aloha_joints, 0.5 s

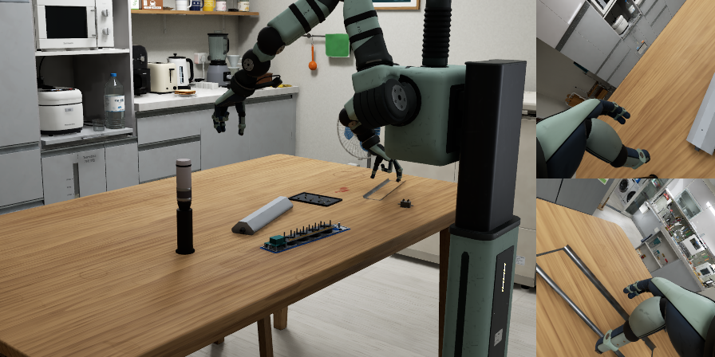R joints 98 19 7 56 67 -60 95, 433 -438 805, 0 1 -100, -97 -25 0, 78, tips 13 -6 105, 20 84 105, 5 85 105, -8 34 56. L joints 161 -9 -32 125 -31 -5 -9, 469 292 1049, 0 0 -100, -100 -1 0, 55, tips 13 -6 104, 20 -73 105, 6 -73 105, -9 -34 55. Torso joints 712. Base. Camera -743 1566 1326, 63 -74 -23, -76 -65 1
[2.809, -0.158, -0.564, 2.175, -0.543, -0.081, -0.161, 0.69, 0.013, -0.006, 0.104, 0.020, -0.073, 0.105, 0.006, -0.073, 0.105, -0.009, -0.034, 0.055, 1.719, 0.340, 0.130, 0.972, 1.165, -1.049, 1.666, 0.97, 0.013, -0.006, 0.105, 0.020, 0.084, 0.105, 0.005, 0.085, 0.105, -0.008, 0.034, 0.056, 0.712, 0.000, 0.000, 0.000]

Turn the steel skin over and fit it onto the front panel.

[2.810, -0.159, -0.564, 2.175, -0.543, -0.081, -0.161, 0.68, 0.013, -0.005, 0.104, 0.020, -0.074, 0.105, 0.006, -0.073, 0.105, -0.009, -0.034, 0.055, 1.615, 0.342, 0.149, 0.893, 1.117, -1.044, 1.704, 0.97, 0.013, -0.006, 0.105, 0.020, 0.084, 0.105, 0.005, 0.085, 0.105, -0.009, 0.034, 0.055, 0.712, 0.000, 0.000, 0.000]
